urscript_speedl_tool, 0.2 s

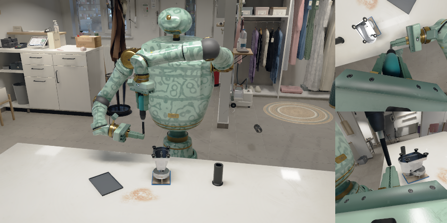R -124 587 1240, 97 14 -19, -19 0 -98, 2. L -115 438 1238, 0 100 0, -76 0 65, 34. Base. Camera 735, 0 35 94, 100 0 0

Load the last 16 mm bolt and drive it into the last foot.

speedl(in_tool([0.000, 0.000, 0.000, 0.00, 0.00, 0.00]), a=5) # right
rq_move(255) # right
speedl(in_tool([0.003, -0.003, 0.002, 0.00, 0.00, 0.00]), a=5) # left
rq_move(198) # left
set_base([0.000, 0.000, 0.00])
